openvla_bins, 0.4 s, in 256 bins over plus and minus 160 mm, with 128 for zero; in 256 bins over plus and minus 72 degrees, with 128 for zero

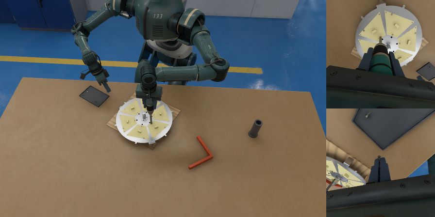R -307 -106 1489, 33 72 62, -36 -51 78, 2. L -61 -13 1246, 0 61 79, -99 -12 10, 36. Base. Camera 1173, 0 -61 -80

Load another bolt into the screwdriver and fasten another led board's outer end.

150 109 133 93 104 87 0 128 128 128 128 128 128 52 128 128 128
